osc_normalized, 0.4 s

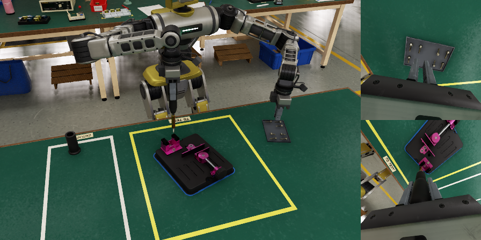R 382 -211 262, 0 0 -100, 92 -38 0, 34. L 460 242 66, 0 -1 -100, 86 -51 0, 12. Base. Camera 1231 -603 841, -72 36 -60, 45 89 0

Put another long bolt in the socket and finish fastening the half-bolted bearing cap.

[0.000, 0.000, 0.000, 0.000, 0.000, 0.000, 0.56, 0.021, 0.094, -0.014, 0.012, 0.003, -0.029, 0.78, 0.000, 0.000, 0.000]
